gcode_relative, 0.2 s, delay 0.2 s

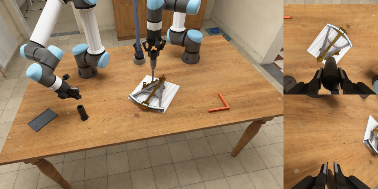R 431 -443 880, -19 42 -89, 19 90 38, 14. L 360 34 1064, 1 -1 -100, -1 -100 1, 37. Camera 1204 -166 1625, -69 10 -72, 17 98 -3

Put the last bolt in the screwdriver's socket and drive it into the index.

T1 G91 G1 X8.3 Y-41.5 Z-4.8 A-7.6 B-3.8 C3.0 S14.0
T2 G91 G1 X-12.9 Y27.6 Z-9.5 A0.0 B0.0 C0.0 S26.9
